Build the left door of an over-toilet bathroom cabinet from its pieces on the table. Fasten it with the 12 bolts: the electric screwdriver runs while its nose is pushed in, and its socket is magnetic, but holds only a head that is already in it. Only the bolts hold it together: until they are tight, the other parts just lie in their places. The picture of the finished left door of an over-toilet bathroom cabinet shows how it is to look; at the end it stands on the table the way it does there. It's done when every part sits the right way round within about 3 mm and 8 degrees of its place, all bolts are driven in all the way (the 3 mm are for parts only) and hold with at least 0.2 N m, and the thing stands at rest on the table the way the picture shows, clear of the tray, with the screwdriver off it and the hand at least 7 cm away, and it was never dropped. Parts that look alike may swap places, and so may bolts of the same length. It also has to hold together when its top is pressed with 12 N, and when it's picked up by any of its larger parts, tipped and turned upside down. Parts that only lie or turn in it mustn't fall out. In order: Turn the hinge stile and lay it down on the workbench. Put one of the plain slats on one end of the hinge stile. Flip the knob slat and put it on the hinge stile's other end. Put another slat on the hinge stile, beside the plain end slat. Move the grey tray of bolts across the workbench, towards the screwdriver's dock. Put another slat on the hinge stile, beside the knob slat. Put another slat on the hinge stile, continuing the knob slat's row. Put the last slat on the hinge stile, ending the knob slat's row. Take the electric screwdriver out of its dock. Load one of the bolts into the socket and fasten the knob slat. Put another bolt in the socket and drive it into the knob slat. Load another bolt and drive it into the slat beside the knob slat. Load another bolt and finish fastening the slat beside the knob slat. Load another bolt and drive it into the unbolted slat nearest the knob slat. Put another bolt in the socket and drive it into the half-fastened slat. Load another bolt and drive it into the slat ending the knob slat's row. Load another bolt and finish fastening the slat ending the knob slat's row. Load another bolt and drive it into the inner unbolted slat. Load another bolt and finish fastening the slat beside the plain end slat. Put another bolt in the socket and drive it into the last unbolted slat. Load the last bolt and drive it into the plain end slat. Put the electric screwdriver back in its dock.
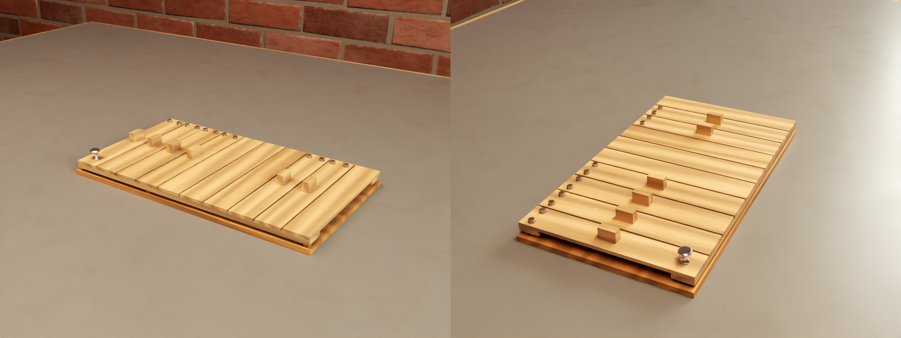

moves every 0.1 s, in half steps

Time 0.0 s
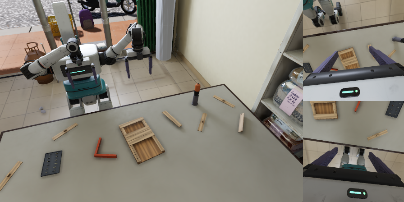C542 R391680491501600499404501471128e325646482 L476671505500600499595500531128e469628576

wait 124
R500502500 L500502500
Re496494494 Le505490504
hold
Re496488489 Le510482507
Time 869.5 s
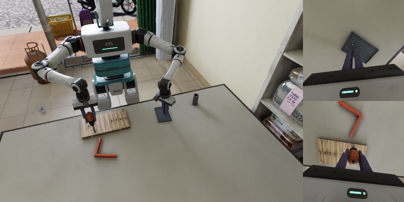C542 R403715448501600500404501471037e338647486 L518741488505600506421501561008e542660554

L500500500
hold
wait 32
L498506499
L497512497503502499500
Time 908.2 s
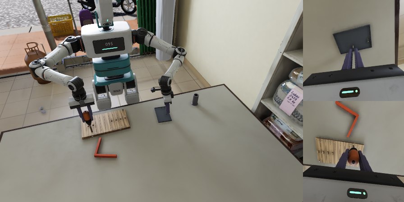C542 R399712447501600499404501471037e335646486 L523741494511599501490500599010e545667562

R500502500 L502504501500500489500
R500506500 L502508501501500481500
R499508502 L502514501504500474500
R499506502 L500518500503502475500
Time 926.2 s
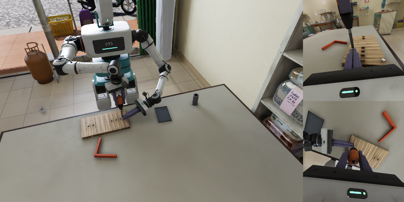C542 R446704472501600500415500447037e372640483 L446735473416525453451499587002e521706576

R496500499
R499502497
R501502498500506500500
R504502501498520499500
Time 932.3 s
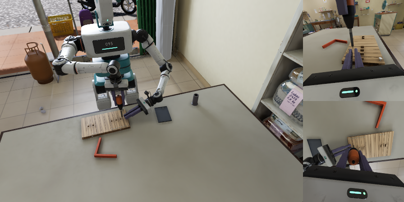C542 R445704472501600499400501498037e371641483 L449735475416526453450496587009e523704578

R471498486500494500500 L545498529538488502500
R452500474500492500500 L551500533555482503500
R435502463502490501500 L554500537568476503500
R423506456502488501500 L556500537576468504500
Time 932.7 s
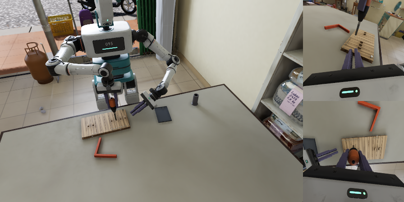C542 R435704466501600499400501492037e362641482 L460734482422543455440464571009e536693582

R415510455500486500500 L558500538577462503500
R412512456500486500500 L559500536575458502500
R413510454499486502500 L558502534573454501500
R413508453499486502500 L554504532569450500500
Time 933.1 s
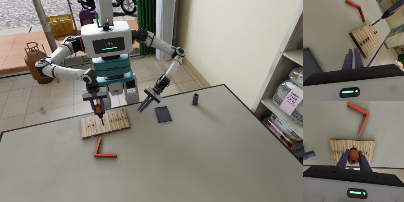C542 R416707456501600499402501482037e346643484 L473735490434566463426436519009e546678583

R415508453500488500500 L552502532566446496500
R423508461500490500500 L554502532565442494500
R436508470499490502500 L556502533559438491500
R454510480499492502500 L554502532556434490500
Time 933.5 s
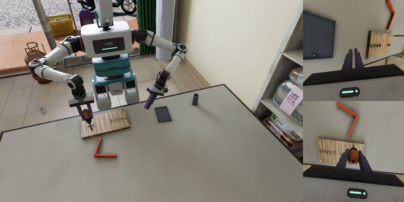C542 R398709447501600499404501472037e335644486 L486735497454585475431448449009e549670582

R472512489 L554500528552432488500
R487510495 L554502526546430486500
R497506497 L554506526543428483500
L554508526539428479500
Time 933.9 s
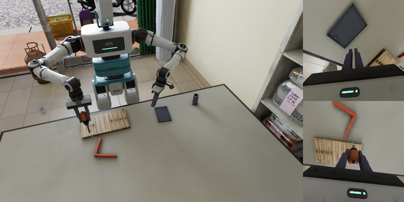C542 R396712446501600499404501472037e333645487 L498736503475596487467479408009e549668580

L556508522532430478500
L552510521527436481500
L546516520520450482500
L535518516512466487500
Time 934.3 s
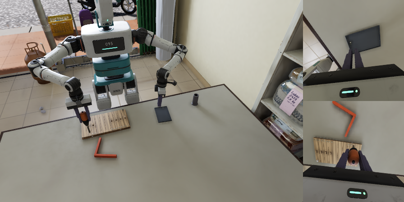C542 R396712446501600499404501472037e333645487 L509739508492600498508499400009e548668576

L523518511507482494500
L514516508503494497500
L505510504
L501504503
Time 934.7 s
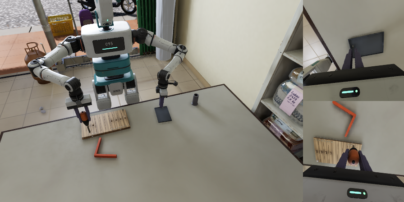C542 R396712446501600499404501472037e333645487 L511741509494600500513501401009e548669577

hold
hold
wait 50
R500500500 L500502500500500500491
R500502500 L504506501501500498500
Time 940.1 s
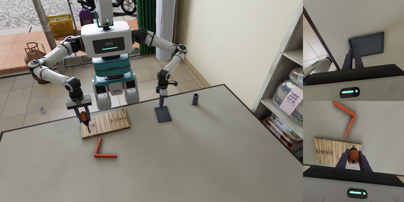C542 R396712446501600499404501472037e333645487 L512742509494600500513500401009e548669577

R499504502 L507512505499502497500
R499506502 L510516506500502496500
R500506500 L512516509501502496500
R500506500e497496501 L506514507
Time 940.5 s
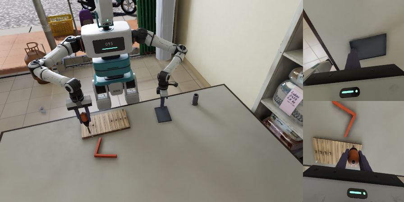C542 R396714446501600499404501472037e333646487 L513745510496600500512500401000e548669578

R500504500 L504512501
R500502500 L503508497
L505506493
L507504492
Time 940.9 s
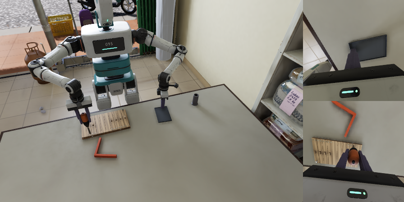C542 R396715446501600499404501472037e333646487 L514746510497600500511501401000e548670577

L510504491
L512504487
L513504488
L513504488
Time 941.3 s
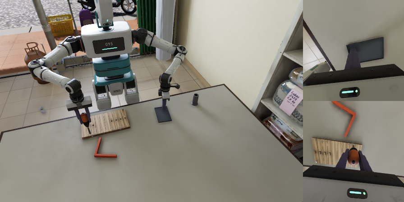C542 R396715446501600499404501472037e333646487 L517746507497600500511501401000e548670576

L511502489
L508500490
L505494493500504500514
L496486500499512502509
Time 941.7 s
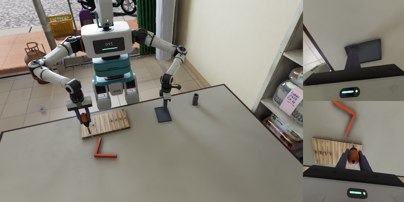C542 R396715446501600499404501472037e333646487 L518745505496600500509501400000e548670575

L486482509499524502500
L476482516499538504500
L472486517500544504500
L477490515500538504500
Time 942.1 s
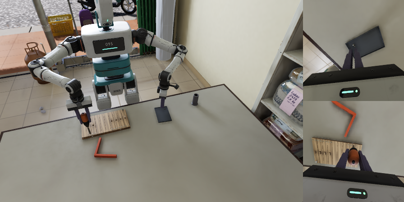C542 R396715446501600499404501472037e333646487 L513742508494600502481500402008e548669576

L483492510500526504500
L493496506501512503500
hold
L500500500500500500500
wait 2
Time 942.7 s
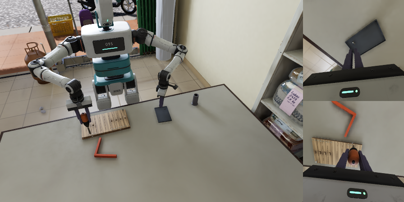C542 R396715446501600499404501472037e333646487 L512741509493600502473500404008e548669576

L500500500
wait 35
L501502498500494500500
L501502496500484500500
L504504495500470500500
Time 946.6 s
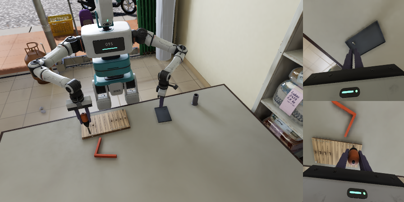C542 R396715446501600499404501472037e333646487 L512742509493600502478500402008e548669576

L507508494500458500500
L507508492500450500500
L510508491500446500500
L510508491499446502500
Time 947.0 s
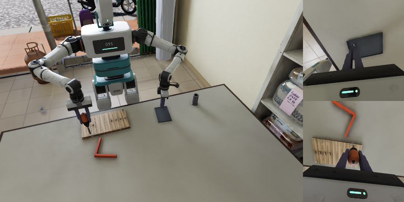C542 R396715446501600499404501472037e333646487 L513743507492600499515500401008e548670577

L510508491499448502500
L510508491499454502500
L507510492499462502500
L505512498500476500500
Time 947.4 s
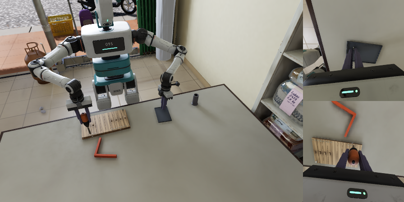C542 R396715446501600499404501472037e333646487 L515745506491600496548501412008e548671578

L503512499500490500500
L500512500
L498510499
L498506499
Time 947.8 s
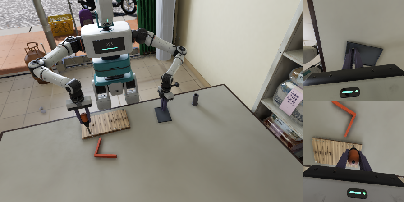C542 R396715446501600499404501472037e333646487 L516748505492600496552501415008e548672578

L500502500500500500492
hold
hold
hold
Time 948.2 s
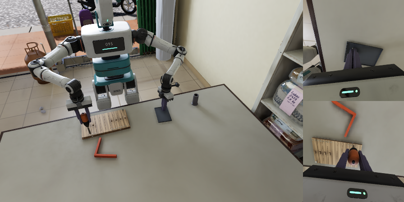C542 R396715446501600499404501472037e333646487 L516748505492600496552501415002e548672578

hold
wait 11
R500500500 L499500502
R500502500 L499494502
R499504502 L500486500
